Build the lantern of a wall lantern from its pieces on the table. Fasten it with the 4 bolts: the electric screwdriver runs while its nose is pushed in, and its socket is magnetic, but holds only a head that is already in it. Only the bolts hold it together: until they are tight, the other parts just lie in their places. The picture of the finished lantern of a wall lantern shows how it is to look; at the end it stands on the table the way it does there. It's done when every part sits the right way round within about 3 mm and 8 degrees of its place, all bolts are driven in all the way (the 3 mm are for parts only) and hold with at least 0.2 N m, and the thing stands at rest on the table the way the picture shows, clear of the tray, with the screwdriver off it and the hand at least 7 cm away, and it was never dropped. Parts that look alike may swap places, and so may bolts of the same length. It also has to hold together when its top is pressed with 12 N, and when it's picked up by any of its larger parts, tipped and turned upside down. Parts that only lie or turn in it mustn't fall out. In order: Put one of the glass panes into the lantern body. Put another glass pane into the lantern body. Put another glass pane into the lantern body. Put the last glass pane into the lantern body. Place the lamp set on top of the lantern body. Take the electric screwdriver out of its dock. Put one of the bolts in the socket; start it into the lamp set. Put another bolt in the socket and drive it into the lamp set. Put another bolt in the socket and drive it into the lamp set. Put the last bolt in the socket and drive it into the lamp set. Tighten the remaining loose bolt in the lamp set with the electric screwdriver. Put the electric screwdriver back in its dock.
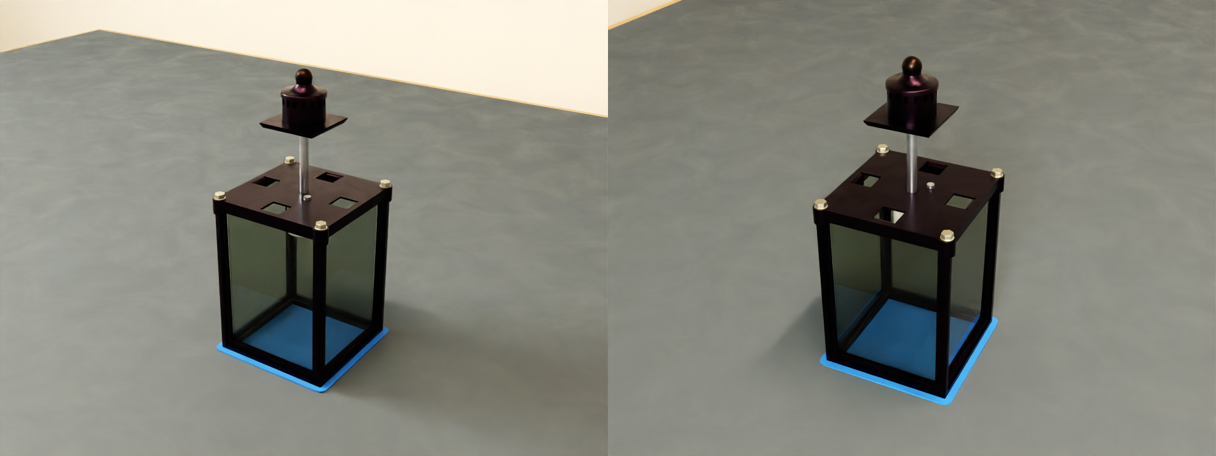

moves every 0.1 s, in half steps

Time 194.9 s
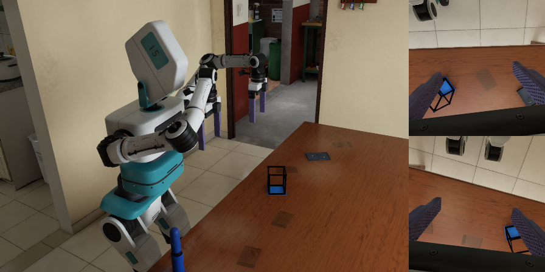C525 R499665590500600500545500589128e477627524 L556671670499600500546500589128e502617720

hold
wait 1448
R500496500 L500496500
R500484500e500484500 L500484500e500484500
R500468500e500468500 L500468500e500468500
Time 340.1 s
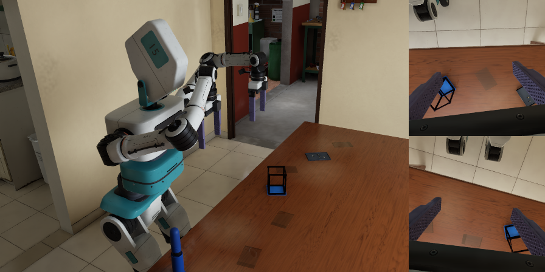C525 R499662590500600500545500589128e477626524 L556669670499600500546500589128e502616720

R500456500e500456500 L500456500e501454502
R500448500e500448500 L500448500e501446502
R500442500e502440499 L500442500e501440502
R500440500e503436498 L500440500e502436503
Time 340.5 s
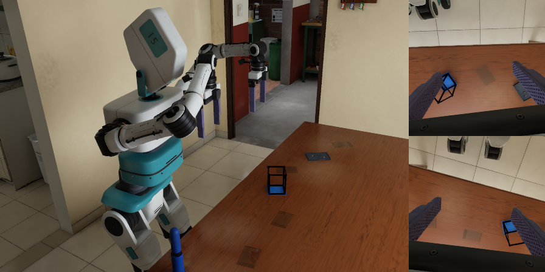C525 R499650590500600500545500589128e476615525 L556657670499600500546500589128e502605720

R500442500e505438497 L500442500e503436505
R500448500e507444495 L500448500e506442508
R500458500e508454494 L500458500e508450511
R500470500e511466495 L500470500e508462511
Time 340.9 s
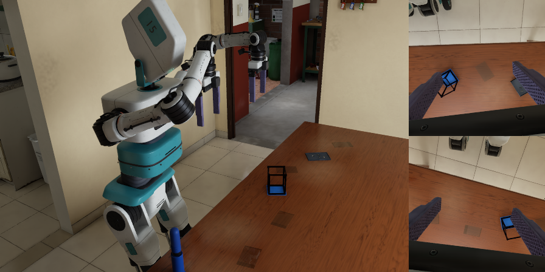C525 R499639590500600500545500589128e476603525 L556646670499600500546500589128e501593719

R500486500 L500486500e507478510
hold
hold
hold
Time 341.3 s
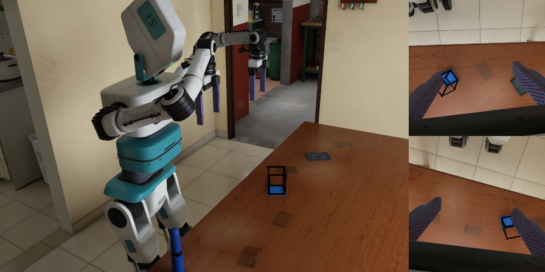C525 R499639590500600500545500589128e477600524 L556645670499600500546500589128e502591720

hold
hold
hold
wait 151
L502508496496504498462
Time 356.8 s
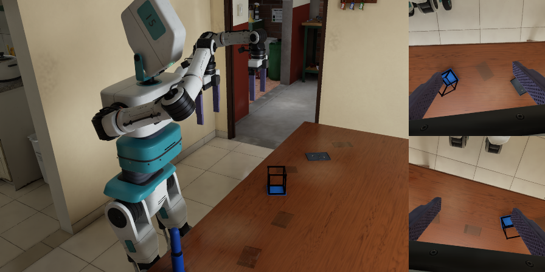C525 R499639590500600500545500589128e477600524 L556645670499600500546500589128e502591720

L506526488489512495500
L512544482481520494500
L514560475474528491500
L518570470470534489500
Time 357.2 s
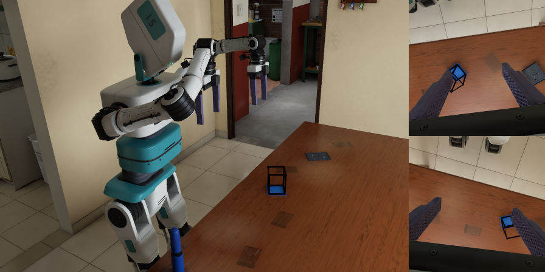C525 R499638590500600500545500589128e477600524 L558654666503599487558509581090e503603726

L520576469469536487500
L520580466471536486500e515672507
L524586468471534486500e503662491
L527592476474532487500
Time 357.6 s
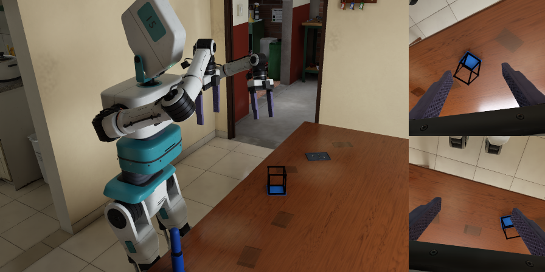C525 R499639590500600500545500589128e476601524 L563672659506593463579519558090e505638728

L533594484482530485500
L540594487492526489500
L546588490502524489500
L550586492510524490500e538528464
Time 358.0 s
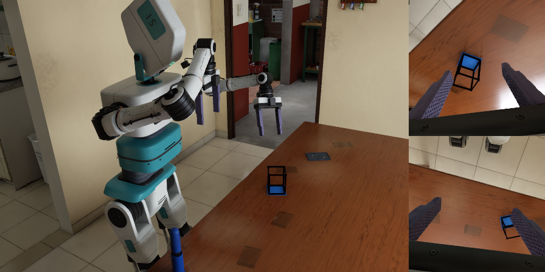C525 R499639590500600500545500589128e477600524 L572692656504589454591515538090e506650725

L552586491521524492500
L549586483530528494500
L548582474534532493500
L545576471534532493500
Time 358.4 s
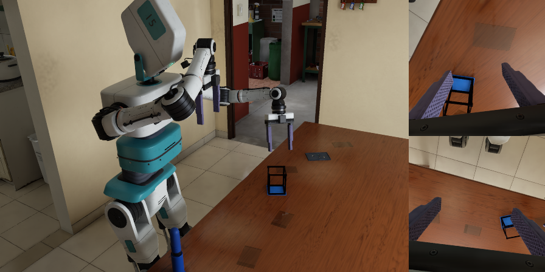C525 R499638590500600500545500589128e477600524 L582711652500596472598506519090e518660709

L537564472530530494500
L530552477523528494500
L525540483518522495500
L518528487512514496500
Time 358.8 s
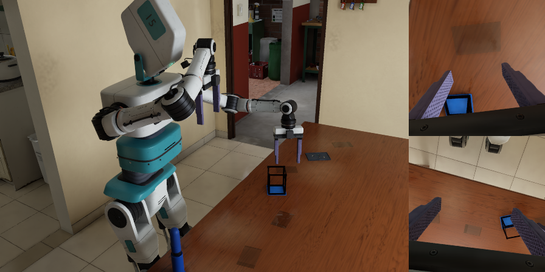C525 R499638590500600500545500589128e477600524 L589724646498599490600501498090e527663693

hold
L502502499
hold
L501500502502500499500
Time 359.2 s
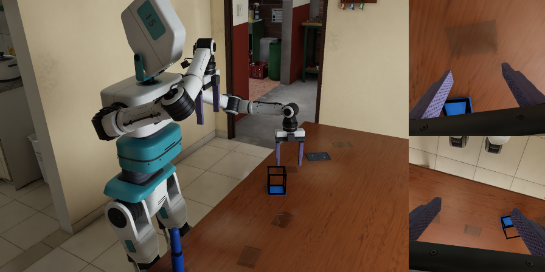C525 R499638590500600500545500589128e477600524 L590725645499600492600501495090e527664692

hold
hold
hold
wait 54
L499504498496500501462
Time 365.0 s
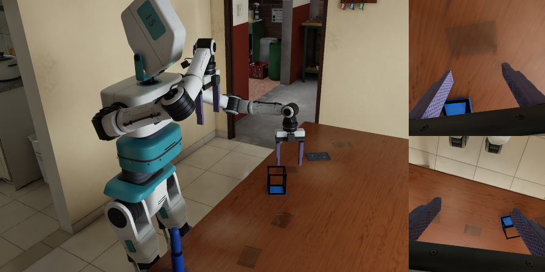C525 R499639590500600500545500589128e477600524 L591725645499600492600500495090e528664691

L497518500486500500500
L498532501477500502500
L498538501475502503500
L498534501478500500500
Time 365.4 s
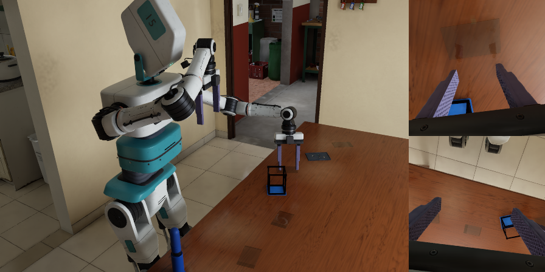C525 R499638590500600500545500589128e477600524 L590732646498597476600501494058e524666695

L498528501487500499500
L498522501494500499500
L499520498497500500500
L500520503
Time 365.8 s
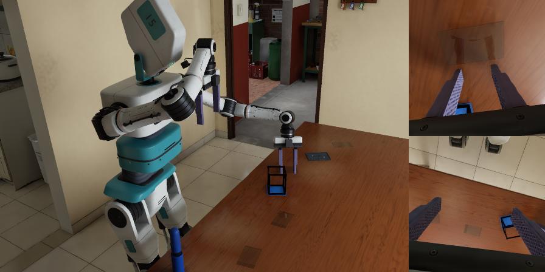C525 R499639590500600500545500589128e477600524 L590737646498596472600500494052e522668696

L500512514500498500500
L503506525500492500500
L506504537500480500500
L510504549501470502500
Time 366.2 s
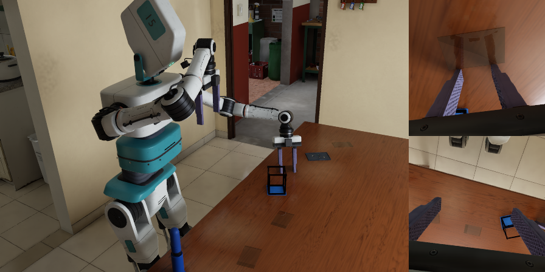C525 R499638590500600500545500589128e476600524 L591738651501596471600500505052e521668698

L509504562501460502500
L505504570502458499500
L493504571503472500500
L483504570
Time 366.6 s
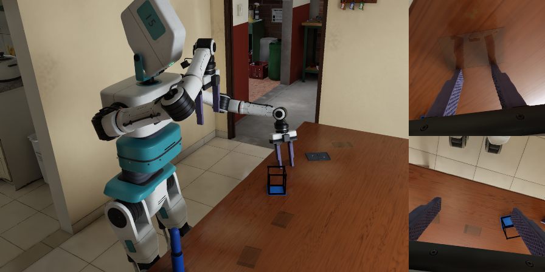C525 R499639590500600500545500589128e477600524 L591738665508596472596500528052e515667707

L479504568503508500500
L477504562503518500500
L482504551
L489506540
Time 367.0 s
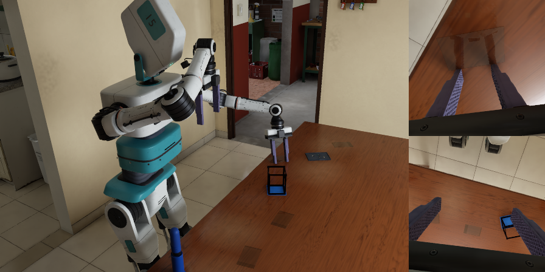C525 R499639590500600500545500589128e477600524 L587738676506596471598500521052e511663714

L495506521503502500500
hold
L499506506
hold
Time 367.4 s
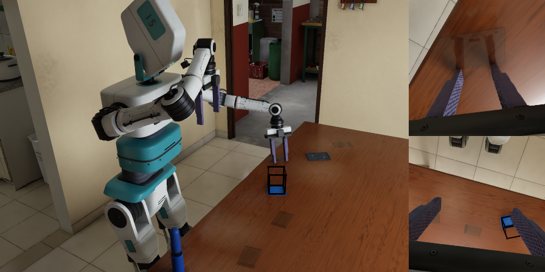C525 R499639590500600500545500589128e477600524 L587738678506596472598500521052e510662715

hold
hold
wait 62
L497506509
L493506522
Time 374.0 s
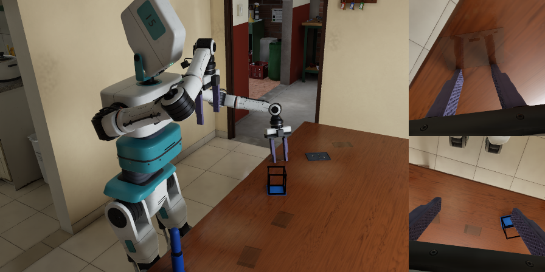C525 R499638590500600500545500589128e477600524 L586738679506596472598500521052e510662715

L491506533
L491506540
L493504539
L492504537
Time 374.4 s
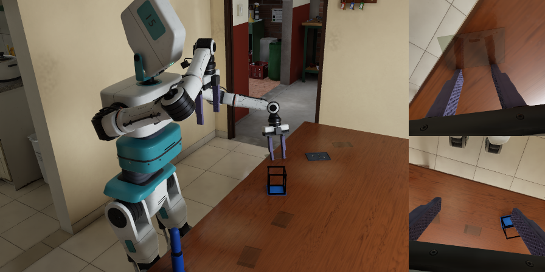C525 R499639590500600500545500589128e477600524 L585738686506596472598500521052e508660718

L494504533
L494500526
L495496518
L498488504
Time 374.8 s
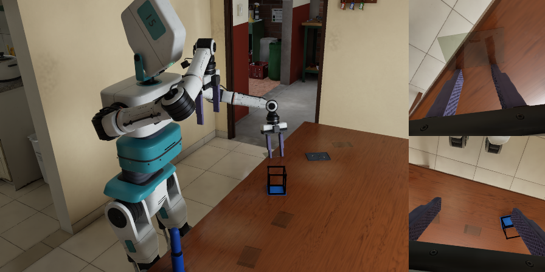C525 R499639590500600500545500589128e477600524 L584737691505596472598500521052e507658720

L501478494500500500472
L501468492
L505466494498502494500
L514474495497508478500
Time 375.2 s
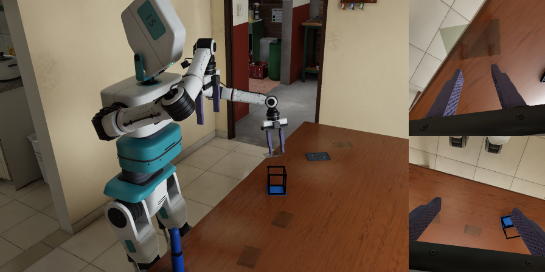C525 R499639590500600500545500589128e477600524 L585731690509596472598496519044e506655722

L519484496493512466500
L517494496493510461500
L512500496495508462500e444508524
L503502498496508459500e424544517
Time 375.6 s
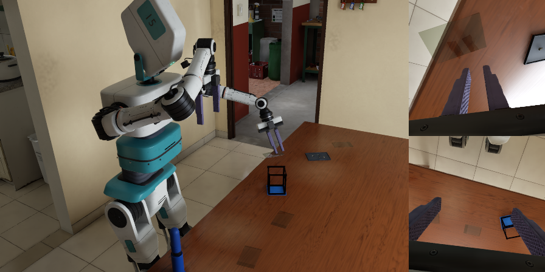C525 R499638590500600500545500589128e477600524 L588729688534588467594469512024e496651729

L492502506496504449500e390562513
L476500512499498442500
L463496516503492442500
L451496517506488442500e348566467
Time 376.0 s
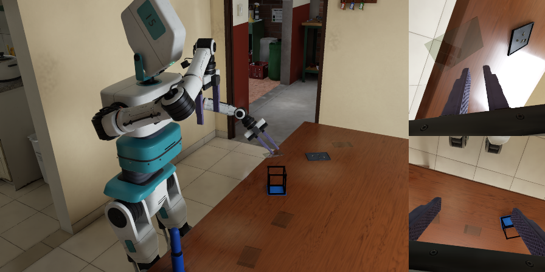C525 R499638590500600500545500589128e477600524 L581729691568567469573432513024e469664730

L442496518507484444500
L439498521510478444500
L442502521515474448500
L448510519517470451500
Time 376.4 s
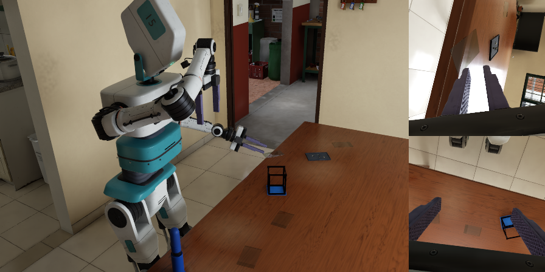C525 R499638590500600500545500589128e477600524 L568728697593536488537408514024e438679713

L459514519518468456500
L473520517519468460500e473552392
L486520512519472467500
L495518511516476474500
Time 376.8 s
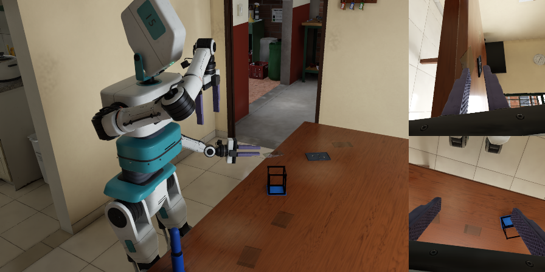C525 R499638590500600500545500589128e477600524 L563732700599508513508400505024e430690690

L500516507512480482500
L503512505508486490500
L502506503504494495500
hold
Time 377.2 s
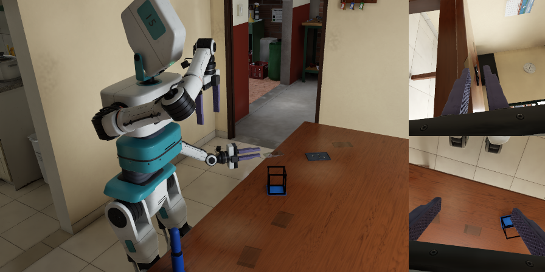C525 R499639590500600500545500589128e477600524 L563734701598500522500400500024e434695682

hold
hold
hold
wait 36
L506508501
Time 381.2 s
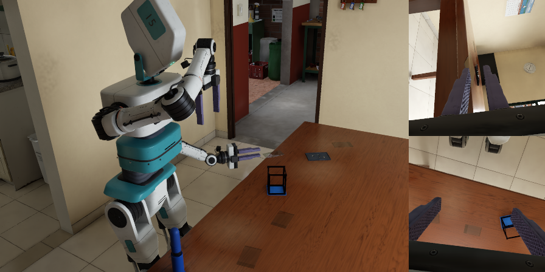C525 R499639590500600500545500589128e477600524 L563734701598500521500400500024e434695682

L514518502500498500500
L518518505
L518516505
L517510503
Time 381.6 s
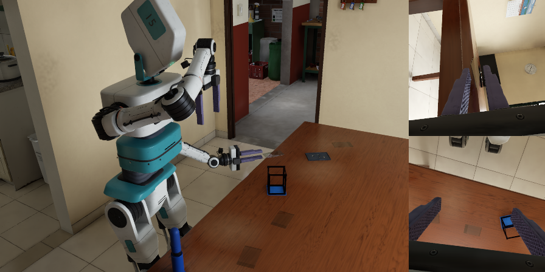C525 R499639590500600500545500589128e477600524 L566738702597500522500400500024e439697682

L515506504
L515502504
L517500503
hold
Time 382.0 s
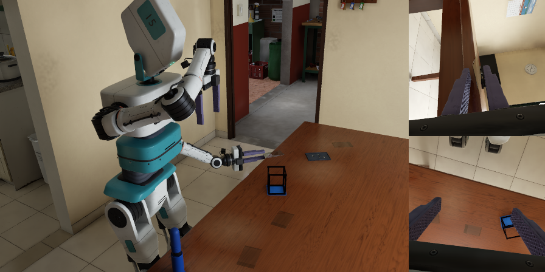C525 R499638590500600500545500589128e477600524 L570739702597500522500400500024e442698682

L503500500
hold
L500500500498500501476
hold
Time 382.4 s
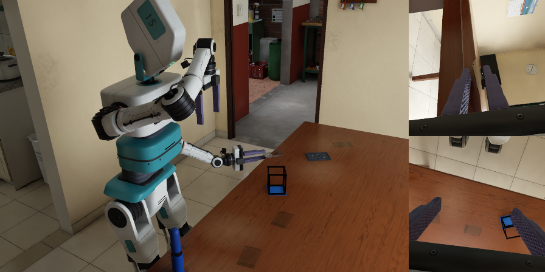C525 R499639590500600500545500589128e477600524 L570739703597501522501400501024e442698682

hold
hold
hold
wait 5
L500498500
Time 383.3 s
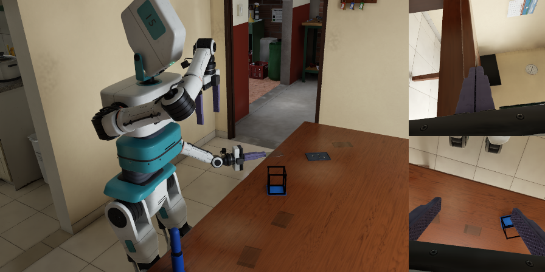C525 R499639590500600500545500589128e477600524 L570739703597501522500400501000e442698682

L500492500
L499486498
L497482500
L496478501
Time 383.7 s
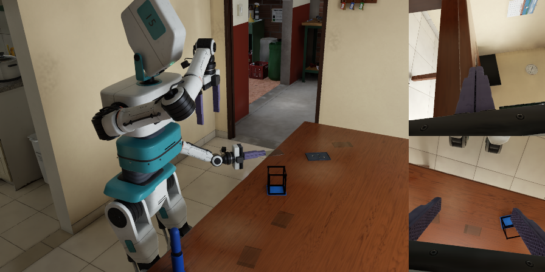C525 R499639590500600500545500589128e477600524 L570736702597501522501400501000e440698681

L496476501
L497480500
L497488500502500499500
hold
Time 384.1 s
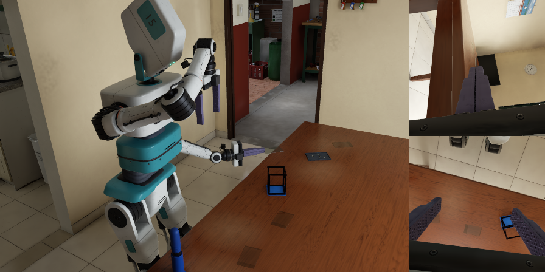C525 R499639590500600500545500589128e477600524 L569732702597501522501400500000e438697681

L500500500
hold
hold
hold
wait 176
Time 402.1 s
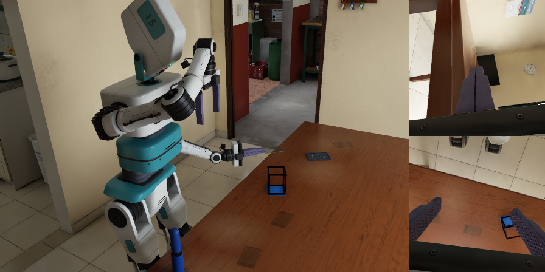C525 R499639590500600500545500589128e477600524 L569732702597500522500400500000e438697681

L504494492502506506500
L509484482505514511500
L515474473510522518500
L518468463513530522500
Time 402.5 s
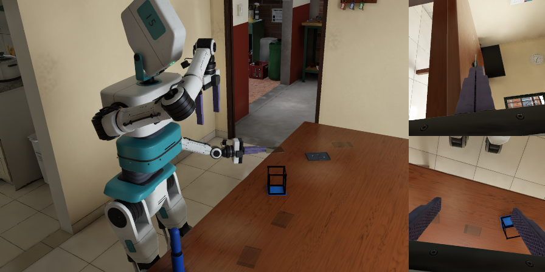C525 R499639590500600500545500589128e477600524 L571729699599508513509400496000e436695685

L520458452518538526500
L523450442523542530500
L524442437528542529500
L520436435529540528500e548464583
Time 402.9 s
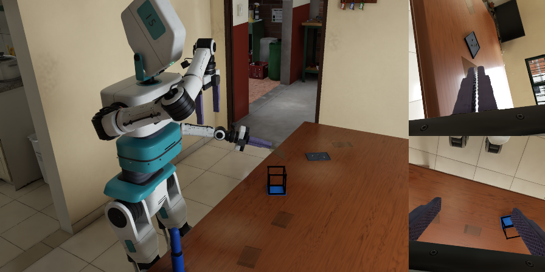C525 R499639590500600500545500589128e477600524 L576718687595529487525407473005e439687703

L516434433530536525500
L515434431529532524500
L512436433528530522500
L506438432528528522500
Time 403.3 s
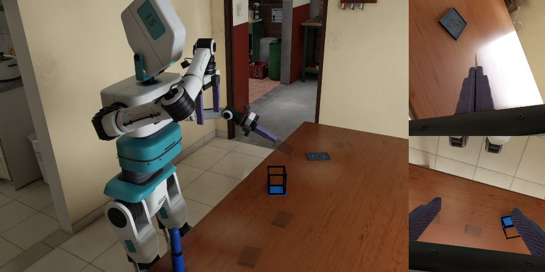C525 R499639590500600500545500589128e477600524 L580703672582551474531422447000e456680718

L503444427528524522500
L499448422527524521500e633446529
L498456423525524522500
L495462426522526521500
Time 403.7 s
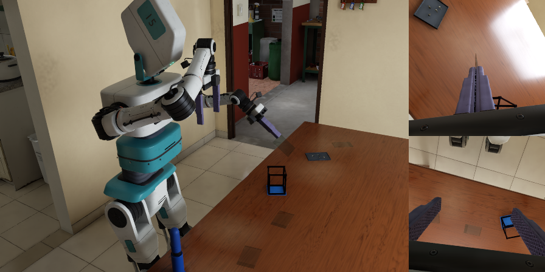C525 R499638590500600500545500589128e477600524 L580692655567569472531440426000e485667726

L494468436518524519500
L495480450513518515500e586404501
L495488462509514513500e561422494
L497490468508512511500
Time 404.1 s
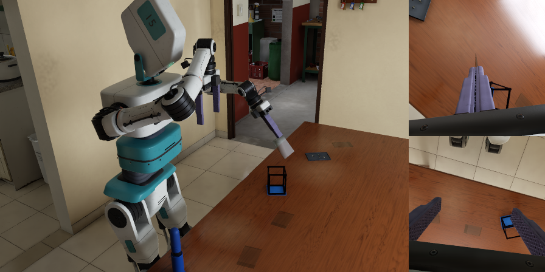C525 R499638590500600500545500589128e477600524 L579687644554580473527454416000e505647726

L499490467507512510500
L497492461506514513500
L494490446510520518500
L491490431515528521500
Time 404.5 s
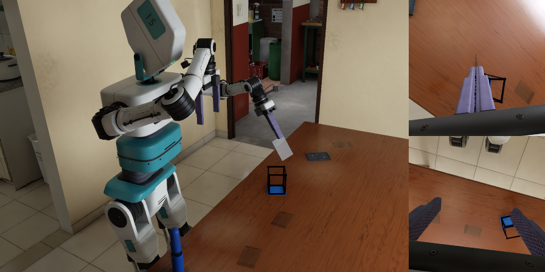C525 R499638590500600500545500589128e477600524 L578685635542587474522462410000e516654715

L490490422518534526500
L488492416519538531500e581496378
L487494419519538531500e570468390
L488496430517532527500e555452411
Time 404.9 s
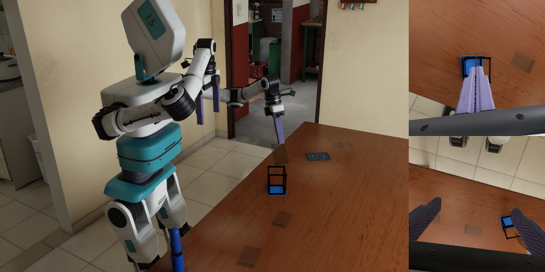C525 R499639590500600500545500589128e477600524 L575684617513597480502479402000e533653689

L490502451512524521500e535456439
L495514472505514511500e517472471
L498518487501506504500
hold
